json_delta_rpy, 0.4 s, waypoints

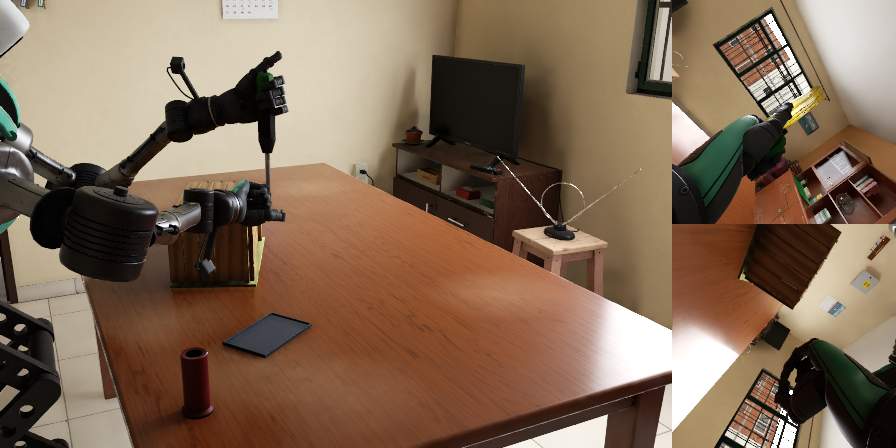R 580 -67 208, 98 0 -18, -2 100 -8, 0, tips 18 40 106, 20 52 108, 6 45 63, -10 43 56, -22 42 51. L 592 -43 444, 42 -88 21, -88 -45 -15, 0, tips 66 -95 79, 21 -37 81, 6 -28 70, -11 -29 70, -29 -44 76. Base. Camera 156 -1243 582, 39 87 -30, 91 -41 0

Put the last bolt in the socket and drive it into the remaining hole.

{"right": {"position": {"x": -0.8, "y": -0.2, "z": 0.7}, "rotation": {"roll": -0.1, "pitch": 0.0, "yaw": 0.1}, "thumb": {"thumb_x": 0.8, "thumb_y": 4.0, "thumb_z": -2.0}, "index": {"index_x": -0.3, "index_y": -2.9, "index_z": -1.6}, "middle": {"middle_x": 0.0, "middle_y": -0.2, "middle_z": 0.6}, "ring": {"ring_x": -0.2, "ring_y": 0.3, "ring_z": -0.1}, "little": {"little_x": 0.7, "little_y": -0.9, "little_z": 0.6}}, "left": {"position": {"x": 12.9, "y": -56.2, "z": 18.9}, "rotation": {"roll": 0.2, "pitch": -0.3, "yaw": 17.4}, "thumb": {"thumb_x": -2.2, "thumb_y": -0.8, "thumb_z": 0.7}, "index": {"index_x": 0.0, "index_y": 0.6, "index_z": -3.4}, "middle": {"middle_x": 0.0, "middle_y": -2.2, "middle_z": -4.0}, "ring": {"ring_x": -0.1, "ring_y": -1.6, "ring_z": -3.5}, "little": {"little_x": 0.0, "little_y": 0.2, "little_z": -0.8}}, "base": {"forward": -0.1, "left": 0.1, "turn_left": 0.0}}
